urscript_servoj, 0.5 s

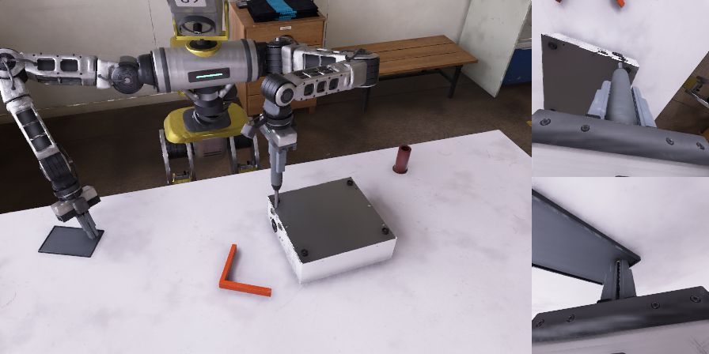R joints 12 104 -52 121 -92 23 167, 326 -387 778, 36 24 -90, -54 84 1, 2. L joints 104 34 -88 102 -77 98 -11, 418 115 997, 1 0 -100, -99 -17 -1, 30. Torso joints 347. Base. Camera 1271 -139 1710, -74 19 -65, 25 97 0
servoj([0.2060, 1.8111, -0.9146, 2.1123, -1.6080, 0.4045, 2.9224]) # right
rq_move(251) # right
servoj([1.8171, 0.5991, -1.5316, 1.7874, -1.3374, 1.7026, -0.1962]) # left
rq_move(185) # left
set_torso([0.347])
set_base([0.000, 0.000, 0.0000])

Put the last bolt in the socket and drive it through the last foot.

servoj([0.2051, 1.8066, -0.9130, 2.1098, -1.6053, 0.4123, 2.9199]) # right
rq_move(254) # right
servoj([1.8053, 0.6005, -1.5388, 1.7901, -1.3442, 1.6926, -0.1978]) # left
rq_move(255) # left
